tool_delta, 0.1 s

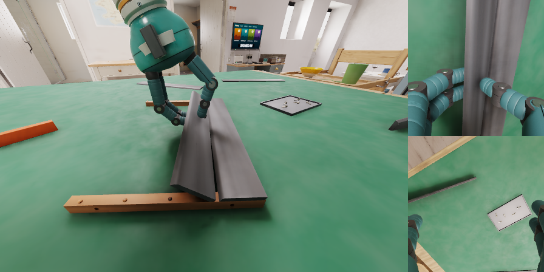R 378 -123 255, 0 100 0, -100 0 -1, 126, tips 0 -75 146, 12 74 147, -12 74 147. L -17 103 232, 38 93 1, 93 -38 3, 10, tips 0 13 141, 12 -14 144, -12 -15 144. Base. Camera 140, 0 54 84, 100 0 0

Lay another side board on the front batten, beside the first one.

Ri500500500m500500500 L500502497502500500491t500495500i500505500m500506499
